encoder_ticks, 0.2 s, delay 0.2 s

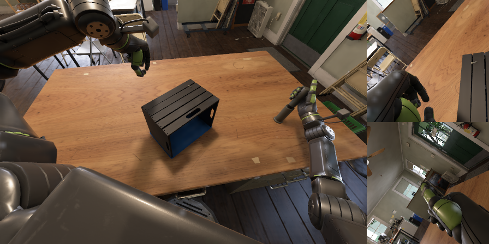R joints 38 21 -9 51 132 -31 -14, 711 -258 192, 49 86 16, 87 -50 3, 0, tips 66 95 79, 22 54 87, 5 51 85, -12 49 82, -31 58 84. L joints 108 71 -84 126 74 -88 63, 432 290 318, 1 -1 -100, -98 -17 -1, 2, tips 18 -35 106, 18 -60 108, 6 -44 74, -10 -40 66, -21 -39 59. Torso joints 395. Base. Camera 91 26 594, 56 20 -81, 35 -94 0
2475,2290,1943,2633,3554,1698,1888,0,66,95,79,22,54,87,5,51,85,-12,49,82,-31,58,84,3278,2861,1088,3477,2895,1049,2767,2,18,-35,106,18,-60,108,6,-44,74,-10,-40,66,-21,-39,59,395,0,0,2048

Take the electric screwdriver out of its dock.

2493,2279,1951,2602,3558,1683,1877,0,64,95,80,22,52,84,5,48,81,-12,47,78,-31,57,83,3277,2861,1088,3476,2895,1050,2767,2,18,-35,107,18,-59,108,6,-44,74,-10,-40,66,-21,-39,59,395,0,0,2048
